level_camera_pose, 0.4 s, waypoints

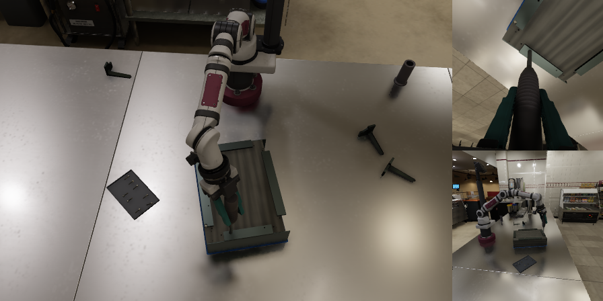R 15 892 386, 26 92 -30, 75 0 66, 32. Camera 1108, 0 84 54, 100 0 0
R504723347526592470575500566032

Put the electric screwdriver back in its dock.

R512715346527592471574499567000
